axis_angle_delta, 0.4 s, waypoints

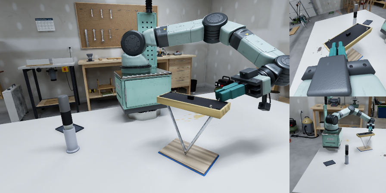R 456 101 222, -9 -96 -25, -100 9 0, 8. Camera 816 -258 370, -91 30 -30, 33 94 -4

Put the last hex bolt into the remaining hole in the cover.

position: 0.0 0.0 0.4; gripper: 2.1
